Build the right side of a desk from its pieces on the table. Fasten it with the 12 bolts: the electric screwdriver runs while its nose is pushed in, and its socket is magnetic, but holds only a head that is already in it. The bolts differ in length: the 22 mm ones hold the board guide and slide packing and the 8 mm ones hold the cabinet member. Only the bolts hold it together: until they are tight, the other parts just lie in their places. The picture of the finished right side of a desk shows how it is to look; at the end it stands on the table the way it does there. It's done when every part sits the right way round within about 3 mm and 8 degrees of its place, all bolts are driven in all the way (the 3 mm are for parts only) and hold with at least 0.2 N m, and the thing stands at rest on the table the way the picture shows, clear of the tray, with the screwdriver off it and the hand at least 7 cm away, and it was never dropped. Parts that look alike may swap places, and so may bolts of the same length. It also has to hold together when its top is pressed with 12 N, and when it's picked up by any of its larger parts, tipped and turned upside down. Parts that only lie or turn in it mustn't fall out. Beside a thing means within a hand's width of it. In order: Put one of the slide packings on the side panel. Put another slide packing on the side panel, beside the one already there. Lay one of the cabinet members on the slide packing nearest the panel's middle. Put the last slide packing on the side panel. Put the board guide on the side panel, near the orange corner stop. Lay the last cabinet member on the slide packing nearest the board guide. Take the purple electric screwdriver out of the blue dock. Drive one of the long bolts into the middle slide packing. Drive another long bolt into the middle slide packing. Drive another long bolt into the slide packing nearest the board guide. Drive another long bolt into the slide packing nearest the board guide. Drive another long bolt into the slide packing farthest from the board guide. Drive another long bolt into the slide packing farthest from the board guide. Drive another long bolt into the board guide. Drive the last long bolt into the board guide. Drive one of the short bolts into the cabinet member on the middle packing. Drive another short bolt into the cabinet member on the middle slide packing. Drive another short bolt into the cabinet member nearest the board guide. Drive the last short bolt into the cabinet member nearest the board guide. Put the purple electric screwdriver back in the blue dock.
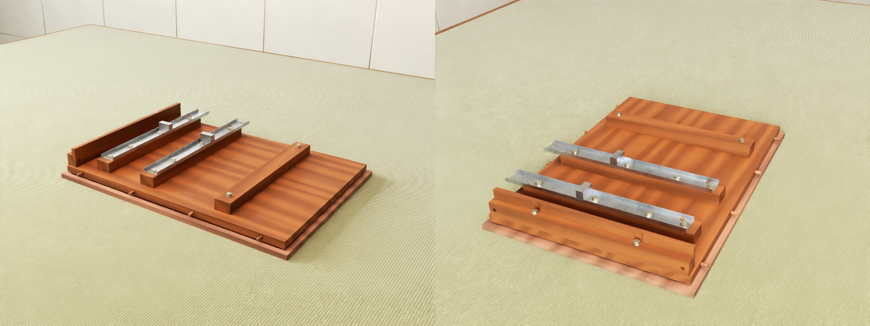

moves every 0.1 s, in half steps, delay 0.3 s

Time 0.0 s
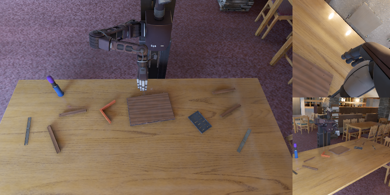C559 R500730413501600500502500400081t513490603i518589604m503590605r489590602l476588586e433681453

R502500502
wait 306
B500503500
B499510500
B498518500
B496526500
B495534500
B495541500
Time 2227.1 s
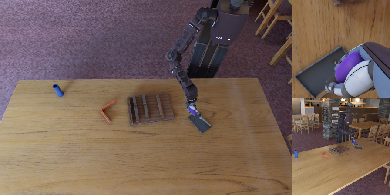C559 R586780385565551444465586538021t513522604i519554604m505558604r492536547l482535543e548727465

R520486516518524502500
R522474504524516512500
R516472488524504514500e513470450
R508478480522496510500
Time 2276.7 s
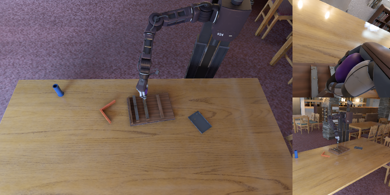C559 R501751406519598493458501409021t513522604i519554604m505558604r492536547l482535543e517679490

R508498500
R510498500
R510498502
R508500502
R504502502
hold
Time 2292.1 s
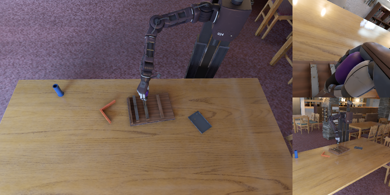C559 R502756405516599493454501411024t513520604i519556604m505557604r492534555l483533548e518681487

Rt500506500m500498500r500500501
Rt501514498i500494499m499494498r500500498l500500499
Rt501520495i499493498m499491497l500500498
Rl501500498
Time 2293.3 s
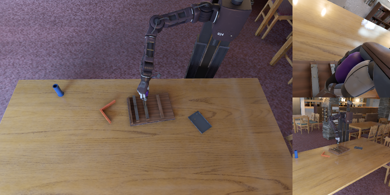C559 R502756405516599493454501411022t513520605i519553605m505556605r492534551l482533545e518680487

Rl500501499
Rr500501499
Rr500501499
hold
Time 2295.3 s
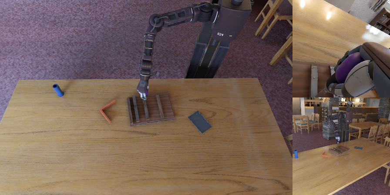C559 R502753405515599494461501408022t512521605i520553604m505557605r492536547l482535543e517680489

hold
hold
hold
hold
Rt501518495
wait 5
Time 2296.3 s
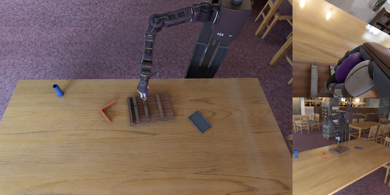C559 R502753405515599494461501408022t513521605i520553605m505557605r492536547l482535543e517680489

hold
hold
hold
Rt501518495
hold
hold
Rm500491496
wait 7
Rt502518495
hold
hold
Rt501518495
hold
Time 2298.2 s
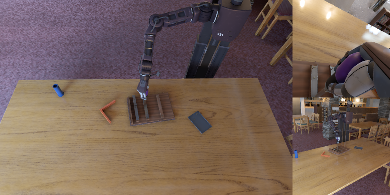C559 R502753405515599494461501408022t514521605i520553605m505557605r492536547l482535543e517680489

hold
Rt500518495
hold
hold
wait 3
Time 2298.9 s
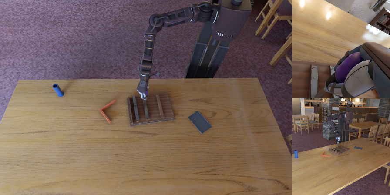C559 R502753405515599494461501408022t513521605i520553605m505557605r492536547l482535543e517680489

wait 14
Ri500496499
hold
hold
hold
R504494502
R506486500
R512476498m499490496e498486500
R522470494500494500500
R536468491500488500500
R550472487500478500500
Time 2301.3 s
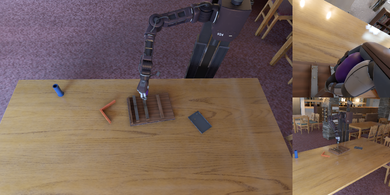C559 R502752405515599494461501408022t513521605i520553605m505557605r492536547l482535543e517679489

R562478485500472500500
R572486481500466498500
R578492479500462498500
R582496477500458498500
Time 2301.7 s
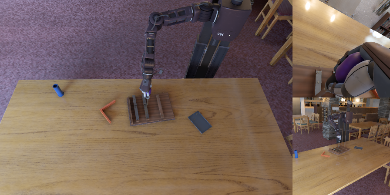C559 R509747403516599496470501405021t513521605i520553605m505557605r492536547l482535543e517677489

R586496477500458500500
R584498479500460500500
R580498479500462500500e513506464
R576498479500462498500
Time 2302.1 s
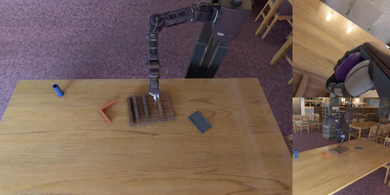C559 R524746399517599500496501400021t514521605i520553605m505557605r492536547l482535543e518678484

R574496479500462498500
R576496481500460498500
R582496481500460500500
R584496481500458500500e525510452
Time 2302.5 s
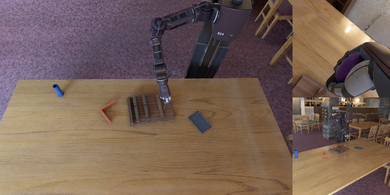C559 R539746395517598505522501402021t514521605i520553605m505557605r492536547l482535543e521680477

R586496479500458500500
R580496477500460498500
R576498479500462498500
R574496479500464498500
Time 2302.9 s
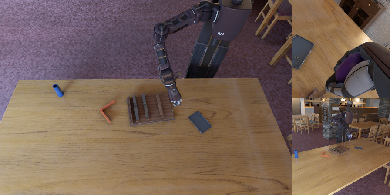C559 R556746390515598510551501414021t514521605i520553605m505557605r492536547l482535543e526682468

R578496479500464500500e541508447
R580496479500462500500i499496499
R580496479498460500500
R582496477500458500500
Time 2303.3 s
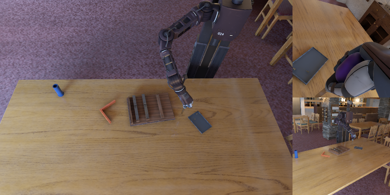C559 R569746386513598514569501428021t514521605i520553605m505557605r492536547l482535543e534685457

R578502479500460500500t500517495
R568514481500466500500
R552528485500474500500
R534540493500484500500
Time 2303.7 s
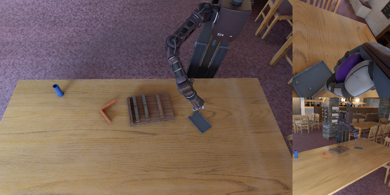C559 R584746382509598517586501449021t514521605i520553605m504557605r492536547l482535543e546688446

R522544500498490500500e540522485
R510540502
R504528502
R502516502
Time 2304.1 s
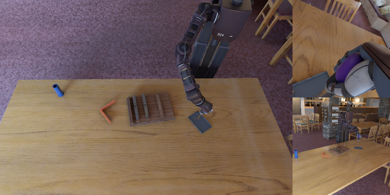C559 R593753379507598519593500463021t513521605i520553605m504557605r492536547l482535543e557693441

hold
Rt499517495
hold
hold
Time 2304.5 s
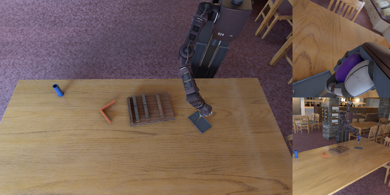C559 R594758380507598518594500465021t513521605i520553605m504557605r492536547l482535543e560695440

Rt500517495
hold
hold
hold
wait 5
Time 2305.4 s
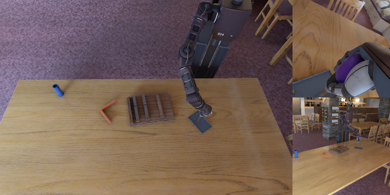C559 R594758380506598518594500465021t513521605i520553605m504557605r492536547l482535543e560695440

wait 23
Rm501490496
hold
hold
Rt501517495
hold
hold
Rm499490496
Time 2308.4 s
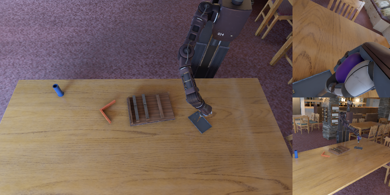C559 R594758380506598518594500465021t513521605i520553605m506557605r492536547l482535543e560695440

hold
hold
R504498500502500500500
R504500500
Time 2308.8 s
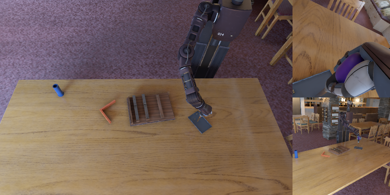C559 R594758380506598518594500465021t513521605i520553605m506557605r492536547l482535543e560695440

R504502502
R504502502
R504502502
R504500502
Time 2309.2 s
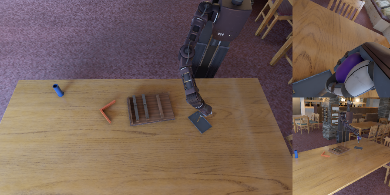C559 R594759379507598519594501465021t513521605i520553605m505557605r492536547l482535543e561696440

hold
R502498502
hold
hold
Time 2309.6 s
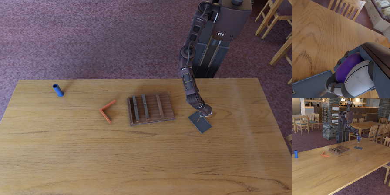C559 R594759379507598519594501465021t513521605i520553605m505557605r492536547l482535543e561696440

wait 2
R502498502
R502500502
R504504502
R504506502
R502506502
R502504502
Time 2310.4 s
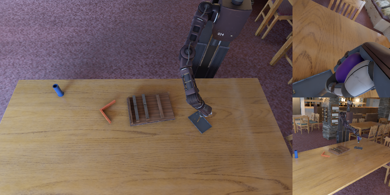C559 R594760380507598519594501465021t513521605i520553605m505557605r492536547l482535543e562696440

R502502502
R502502502
R502502502
R504502502i499496499
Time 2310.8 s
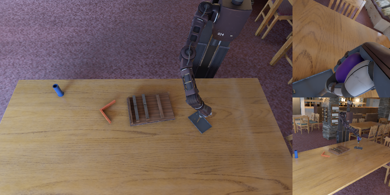C559 R594761380507598519594500465021t513521605i520553605m505557605r492536547l482535543e563697440

R504502502
R502504502
R502506502
R502498500
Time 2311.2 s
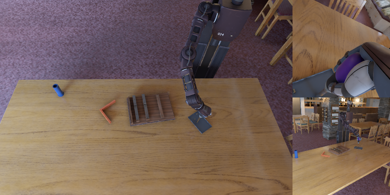C559 R594762380507598519594500465021t513521605i520553605m505557605r492536547l482535543e563698440

R502496500
hold
hold
hold
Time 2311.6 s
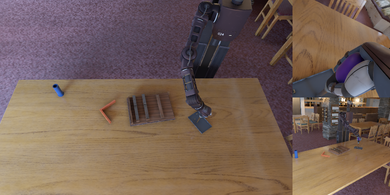C559 R594762379507598519594501465021t513521605i520553605m505557605r492536547l482535543e564698440

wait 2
Rt500513496i499498499m500493497
Rt500509498i499500500m500494498
Rt499507499i499501500m500496499
R502500502t499505499i500501500r500500501
Rt499505499i500501500m500497499r500499501l500499501
R502502502t499504499r500499502l500499502
R502504502t499503499i500501500m500498499r500499502l500499502
Rr500499503l501500502
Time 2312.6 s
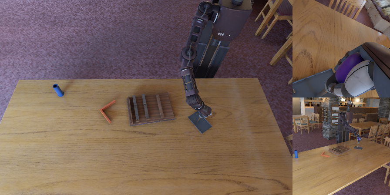C559 R594762379507598519594500465023t513520605i519555605m505558605r492536547l482535543e564698440

Rt499503499l501500502
Rm500498500r500500502
Rt499503500l500499502
Rr500500502
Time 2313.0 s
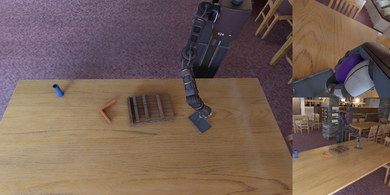C559 R594762379507598519593500464024t513520605i519556605m505558605r492534551l482534546e564698440

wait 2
Rt500505499i500499500m500496499
Rt500511497i500496499m500494498r500500499
Rt500508498i500497499m500495498l500500499
Rt500501500i500501500m500499500r499500500l500500499
Rt500497500i500503500m500502500r500500501l500500501
Rt499497500i500504500m500503500l500500501
hold
Rm500501500
Rt500496500i500503500m500502500
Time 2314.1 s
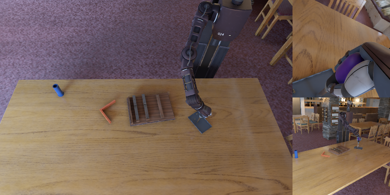C559 R594762379507598519593500465026t514519605i520556605m505559605r492534552l482533547e564698440

hold
Rt500496500
hold
Rm500501500
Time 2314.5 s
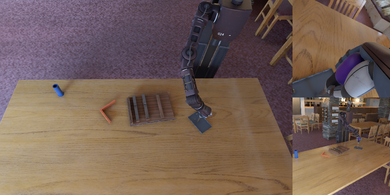C559 R594762379507598519593500465034t513515605i520560605m506562605r492534553l482533548e564698440

R502502500498500502500
R502502500496500502500t500501500
R502502500494500504500
R500502502494500504500
hold
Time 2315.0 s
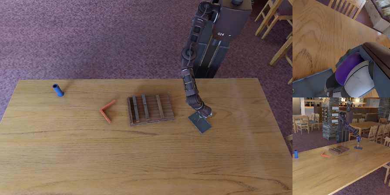C559 R594762379506598517593500465036t513513605i520561605m506563605r492534553l482533548e563698440

hold
hold
Rt500503500i500501501r500499503l500500502
Rt500508499i500499500m500497499r500499502
